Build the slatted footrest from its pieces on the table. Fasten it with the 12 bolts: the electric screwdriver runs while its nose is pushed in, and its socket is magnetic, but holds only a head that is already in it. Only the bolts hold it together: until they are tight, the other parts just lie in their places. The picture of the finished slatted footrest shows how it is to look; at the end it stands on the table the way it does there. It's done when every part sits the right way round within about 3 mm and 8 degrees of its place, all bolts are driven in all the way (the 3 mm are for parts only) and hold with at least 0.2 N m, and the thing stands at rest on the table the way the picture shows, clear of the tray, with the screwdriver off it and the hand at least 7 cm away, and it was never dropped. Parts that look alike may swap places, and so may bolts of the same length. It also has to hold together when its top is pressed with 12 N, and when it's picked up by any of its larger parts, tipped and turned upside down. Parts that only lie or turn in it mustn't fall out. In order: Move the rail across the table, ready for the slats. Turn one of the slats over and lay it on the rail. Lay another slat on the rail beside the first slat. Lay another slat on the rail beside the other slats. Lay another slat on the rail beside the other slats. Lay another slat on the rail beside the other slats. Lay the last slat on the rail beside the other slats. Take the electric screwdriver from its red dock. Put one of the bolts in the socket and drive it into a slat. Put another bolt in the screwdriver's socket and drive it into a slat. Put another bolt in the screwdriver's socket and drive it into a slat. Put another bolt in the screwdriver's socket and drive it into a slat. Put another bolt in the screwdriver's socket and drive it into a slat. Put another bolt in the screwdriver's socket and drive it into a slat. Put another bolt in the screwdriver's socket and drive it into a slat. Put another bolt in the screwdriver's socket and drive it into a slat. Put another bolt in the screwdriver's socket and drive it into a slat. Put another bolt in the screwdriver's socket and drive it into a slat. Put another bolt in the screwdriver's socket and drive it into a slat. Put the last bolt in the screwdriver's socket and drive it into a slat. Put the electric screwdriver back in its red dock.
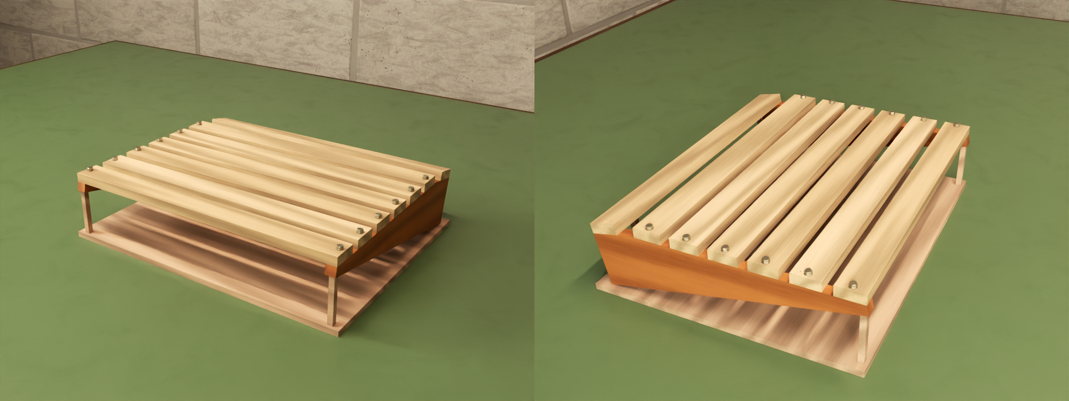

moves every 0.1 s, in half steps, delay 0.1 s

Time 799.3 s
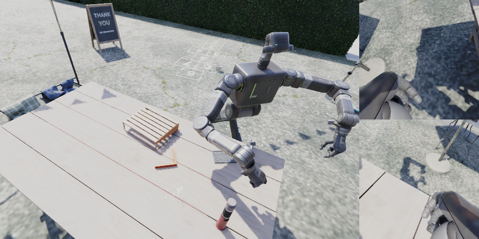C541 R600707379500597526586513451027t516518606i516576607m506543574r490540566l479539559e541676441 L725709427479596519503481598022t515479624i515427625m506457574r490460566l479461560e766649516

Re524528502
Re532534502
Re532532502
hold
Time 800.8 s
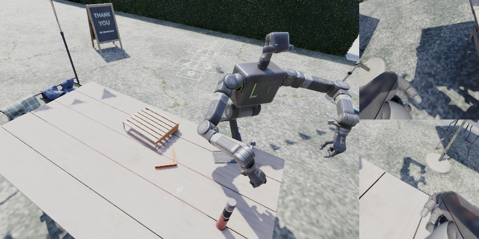C541 R600707379500597526586513451045t518509619i516590622m505547597r489538582l480536568e548684441 L725709427479596519503481598022t515479624i515427625m506457574r490460566l479461560e766649516

Ri504508501m500544519r499558529l491562529
Rt500494500i503505499m500525502r500535507l494555505
Rt499497499m500511499r500517498l499525495
Rr499510498l501509496
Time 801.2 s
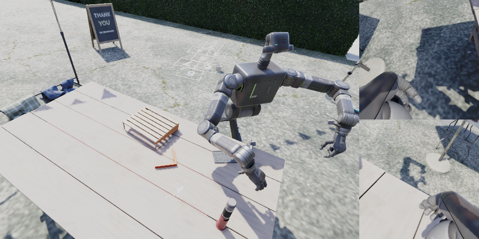C541 R600707379500597526586513451096t516489624i521604624m504600626r488598623l472598606e548684441 L725709427479596519503481598022t515479624i515427625m506457574r490460566l479461560e766649516

Rl500504498
R498498501500502498500
R491496502501504494500r500501500l500502499
R484492504501510488500
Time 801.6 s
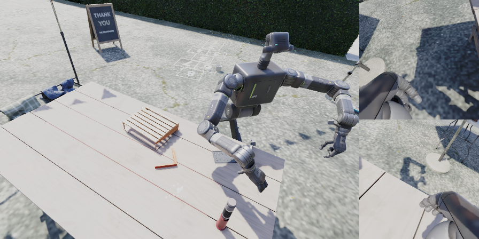C541 R599707379501597526586513450096t515488623i521606624m504606625r487606621l472604603e547684442 L725709427479596519503481598022t515479624i515427625m506457574r490460566l479461560e766649516

R474488506503518478500
R465486510505524470500
R452484511505530462500
R448482512506534458500
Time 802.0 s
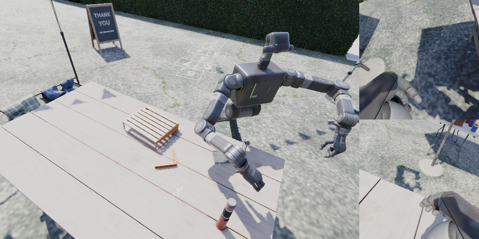C541 R595705380520594527580501440096t515488623i521606624m504606625r487607622l472604602e541688449 L725709427479596519503481598022t515479624i515427625m506457574r490460566l479461560e766649516

R444482511507538454500
R446482511507538454500
R446482511509536457500
R446482511509536457500
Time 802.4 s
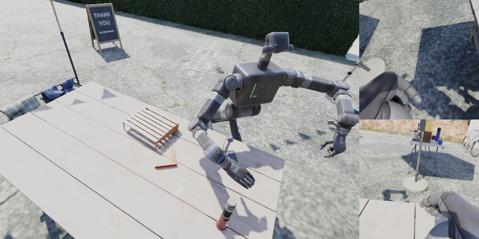C541 R585701382554582521559482421096t515488623i521606624m504606625r487607622l472604602e534695462 L725709427479596519502481598022t515479624i515427625m506457574r490460566l479461560e766649516

R447484507507536454500
R446486501507536454500
R445486490507536456500
R441486481507536456500
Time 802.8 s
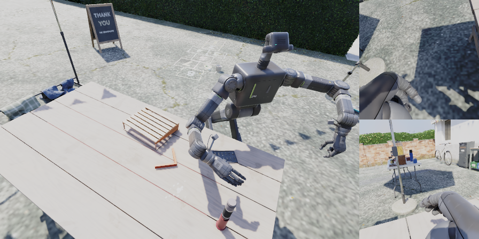C541 R575697382580560508530473409096t515488623i521606624m504606625r487607622l472604602e534702473 L725709427479596519503481598022t515479624i515427625m506457574r490460566l479461560e766649516

R440486475507536454500
R441486473507536454500
R443486471507536454500
R443486471507536456500
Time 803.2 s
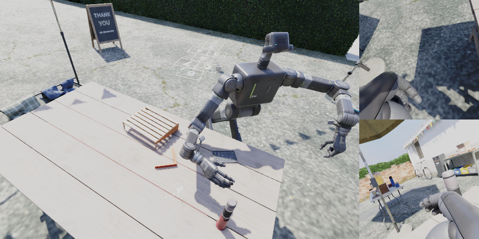C541 R563693376594532488497473404096t515488623i521606624m504606625r487607622l472604602e539707476 L725709427479596519503481598022t515479624i515427625m506457574r490460566l479461560e766649516

R443486471507536456500
R442488467508536459500
R449496456507530465500
R456504444505524470500
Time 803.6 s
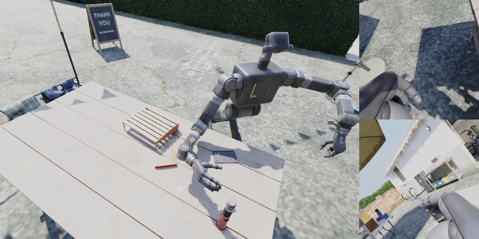C541 R552690369594506466467484407096t515488623i521606624m504606625r487607622l472604602e545710476 L725709427479596519503481598022t515479624i515427625m506457574r490460566l479461560e766649516

R464516429503518480500
R468526422501512488500
R474530421
R482528432
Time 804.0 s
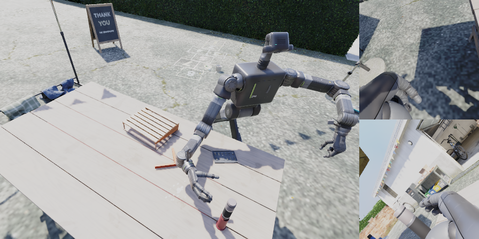C541 R544694354589494456455490411096t515488623i521606624m504606625r487607622l472604602e548705463 L725709427479596519502481598022t515479624i515427625m506457574r490460566l479461560e766649516

R489520452
R493512469
hold
R499500498
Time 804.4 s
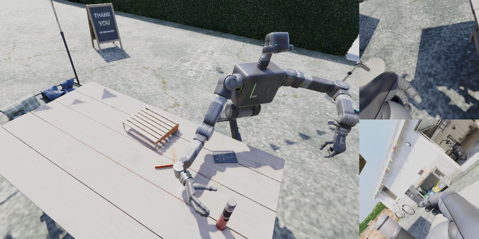C541 R542698345589494456455490411096t515488623i521606624m504606625r487607622l472604602e547698454 L725709427479596519503481598022t515479624i515427625m506457574r490460566l479461560e766649516

hold
hold
hold
hold
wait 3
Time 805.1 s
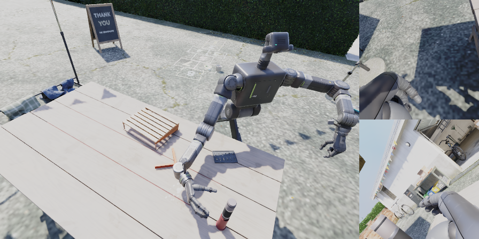C541 R542698344589494455455490411096t515488623i521606624m504606625r487607622l472604602e547698454 L725709427479596519503481598022t515479624i515427625m506457574r490460566l479461560e766649516

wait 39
R502496500
R507496498
R514496493
R526494488
R535494482
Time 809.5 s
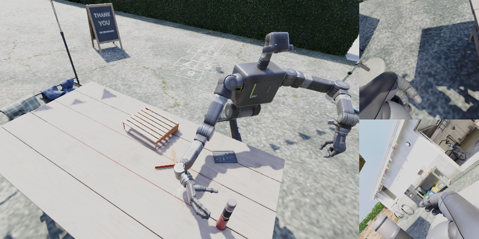C541 R545698343589494455455490411096t515488623i521606624m504606625r487607622l472604602e549698453 L725709427479596519503481598022t515479624i515427625m506457574r490460566l479461560e766649516

R545494478
R547494477
R549494475
R549494477
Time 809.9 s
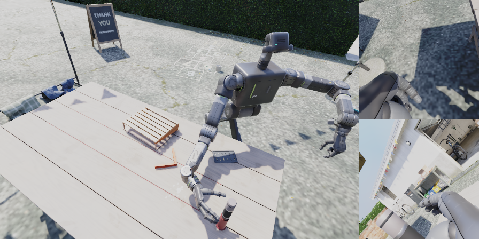C541 R554697338589494456455490411096t515488623i521606624m504606625r487607622l472604602e554698450 L725709427479596519503481598022t515479624i515427625m506457574r490460566l479461560e766649516

R551494478
R550492480
R551492478
R549494479
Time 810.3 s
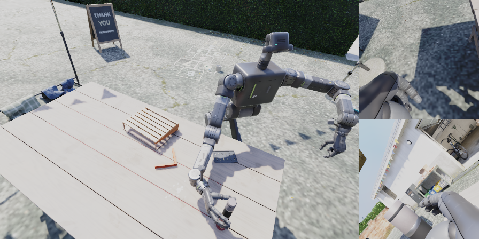C541 R564696333589494456455490411096t515488623i521606624m504606625r487607622l472604602e559697448 L725709427479596519503481598022t515479624i515427625m506457574r490460566l479461560e766649516

R542494480
R534496486
R526494488
R518496492
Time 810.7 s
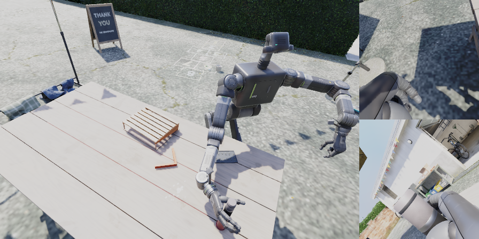C541 R571696329589494455455490411096t515488623i521606624m504606625r487607622l472604602e563696445 L725709427479596519503481598022t515479624i515427625m506457574r490460566l479461560e766649516

R511496497
R506498500
hold
hold
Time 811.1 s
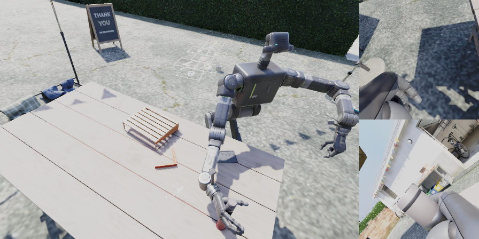C541 R573696329589494455455490411096t515488623i521606624m504606625r487607622l472604602e564696445 L725709427479596519503481598022t515479624i515427625m506457574r490460566l479461560e766649516

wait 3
Rt501502501i500495502
Rt506516504i500470502m500484500r500493501l500499500
Rt513541502i500439482m501448484r501460497l501482507
Rt516563488i499439451m502437458r502432468l505448499
Rt513557480i498468439m501454445r503441441l507434471
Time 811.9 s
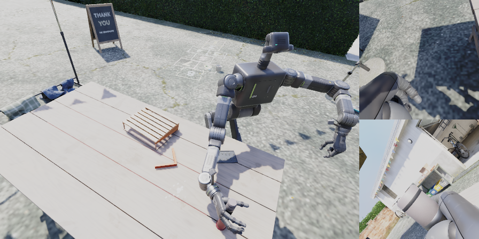C541 R573696329589495455455490411036t524513627i523558618m504571619r488582622l473594607e564696445 L725709427479596519502481598022t515479624i515427625m506457574r490460566l479461560e766649516

Rm501482459r502470445l504454448
Rt503518487i501504483r500497467l500483455
Rt501511489i501506488m500500490r500503483l499500479
Rt500511490i501505486m500500489r500504483l500503482
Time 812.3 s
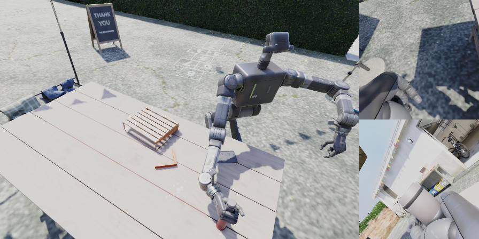C541 R574696328589494456455490411000t535557608i520538576m505539577r490534574l478534573e564696445 L725709427479596519502481598022t515479624i515427625m506457574r490460566l479461560e766649516

Rt498511490i501507486m500501487r500505482l499505479
R497492503t499509493i501506483m500501486r500505481
R497486503t500509493i501507483m500502485r500506480l500506478
R497478503t501510493i501509484m500502484r500507479l500506477
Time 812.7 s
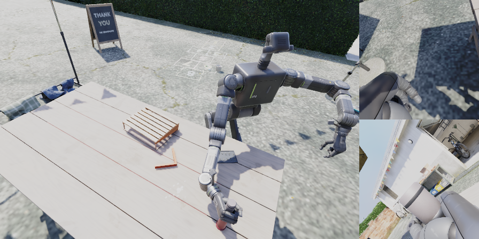C541 R574696328589494456455490411000t533561602i520538576m505538576r490534574l478534572e565696445 L725709427479596519502481598022t515479624i515427625m506457574r490460566l479461560e766649516

R497466503i501508482m500503483r500508478
R499454504t501511493i501509483m500504482r500508477l500508475
R500444502501500502500i501508481m500504481
R500434502t501509495i501508482l499509475
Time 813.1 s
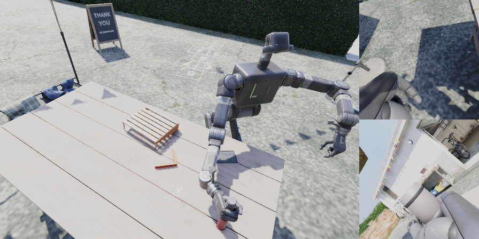C541 R573689329589494455455490411000t534563602i520538575m505538575r491533573l479533572e564697446 L725709427479596519503481598022t515479624i515427625m506457574r490460566l479461560e766649516

R500424502t501510495i501508481m500504480r499509478l499510474
R501416504r499509476l500508475
R500414506t500510495m500504480r499509477e474490498
R499416506t500511494i501508481m500504479r500509475l500508474
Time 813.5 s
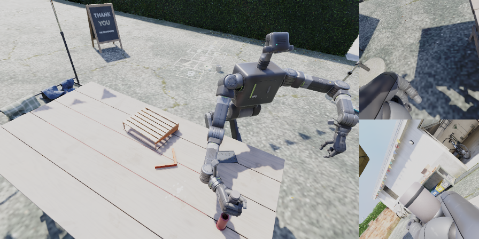C541 R573675329589494456455490411000t535562603i520537575m505537575r491533572l479532571e560696446 L725709427479596519503481598022t515479624i515427625m506457574r490460566l479461560e766649516

R499430504t499512493i501508480r499509476
R500448502m500504478r500509474
R500468502t499513492r499510475
R500482502i501508479r499510474l500508474
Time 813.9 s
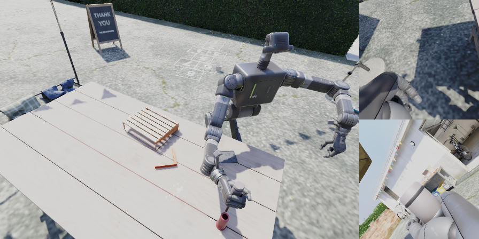C541 R573663329589494455455490411000t535562604i520537574m505537574r491532572l479531571e557694445 L725709427479596519502481598022t515479624i515427625m506457574r490460566l479461560e766649516

Rt499513491m500505478
Rr499510475
Rm500505477
Ri501508478
hold
R501496502501500502500m500505477
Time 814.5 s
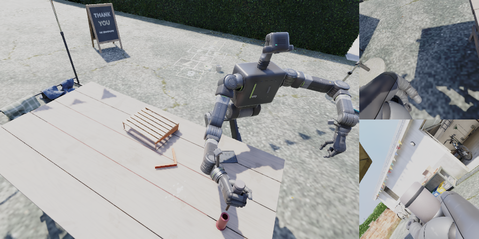C541 R573662329589494455455490411000t535562604i520536574m505536574r491531572l479530571e557693444 L725709427479596519503481598022t515479624i515427625m506457574r490460566l479461560e766649516

hold
Rt498512492i501508477l499509474
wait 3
R500496502
hold
Ri500508478
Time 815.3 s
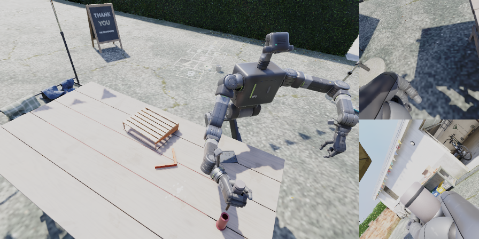C541 R573662329589495455455490411000t535562604i520536574m505536574r491531572l480530571e557693444 L725709427479596519503481598022t515479624i515427625m506457574r490460566l479461560e766649516

hold
Rt499512493
Rr500510475
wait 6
Ri501508478l500509475
hold
hold
R503496505r499510475l499508475
R509496513500496502500 L500492502
R521498524500490502500 L500486502
R533498539500484500500 L500482502
R547496553500478500500 L500482502
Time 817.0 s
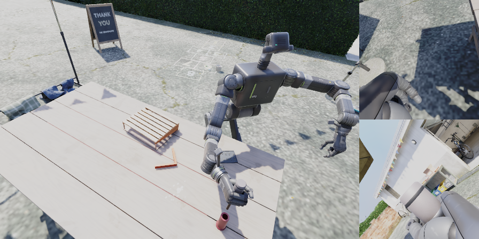C541 R576662332591495459459490409000t535562604i520536574m505536574r491531572l479530571e557695446 L724707427479596519503481598022t515479624i515427625m506457574r490460566l479461560e766649516

R560494567500472500500 L501482502
R568494575500470502500 L501484502
R572496582498466501500
R571494580498466501500
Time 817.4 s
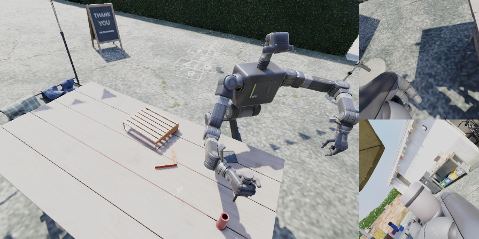C541 R588662346597494476476490404000t535562604i520536574m505536574r491531572l479530571e557701452 L725704427479596519503481598022t515479624i515427625m506457574r490460566l479461560e766648516

R571494580498466500500t498512492
R571494578498466500500
R570496575498466501500 L500498502
R570494575498466501500
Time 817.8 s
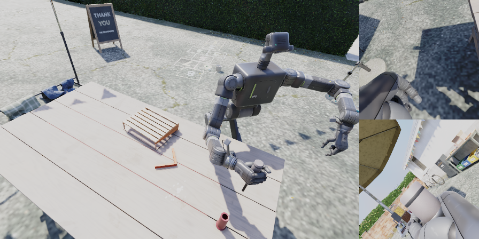C541 R603661362600493498498489401000t534562604i520536574m505536574r491531572l479530571e559705457 L725704427479596519503481598022t515479624i515427625m506457574r490460566l479461560e766648516

R571494578500466502500m499505477l499508475
R571492580500466502500
R572494582498466500500
R572496582498466500500
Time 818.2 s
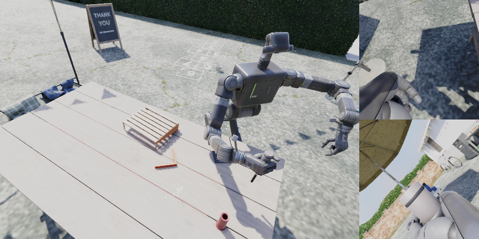C541 R617661378598493521520488403000t534562604i520536574m505536574r491531572l479530570e562708460 L725704427479596519503481598022t515479624i515427625m506457574r490460566l479461560e766648516

R574496583498468501500m500505477
R574494583498468501500t499512493
R572494582498468501500
R569496579498468500500
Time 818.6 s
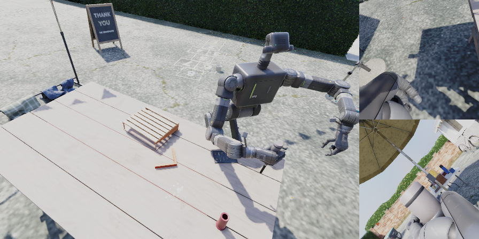C541 R632661395591493542541487410000t534562604i520536574m505536574r491531572l479530570e566711462 L725704427479596519503481598022t515479624i515427625m506457574r490460566l479461560e766648516

R561496569498470500500
R551496558498474501500
R535496540498484501500
R522496526498490501500
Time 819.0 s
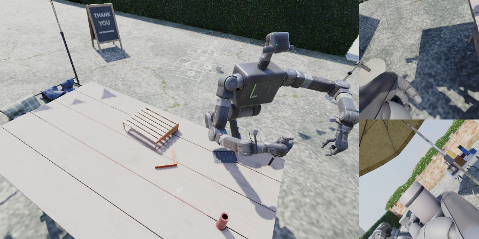C541 R644661409581493558557486419000t535561605i520536574m505536574r491531572l479530570e571712463 L725704427479596519503481598022t515479624i515427625m506457574r490460566l479461560e766648516

R509496513
hold
Rt499512492
hold
R498496501498500501500
hold
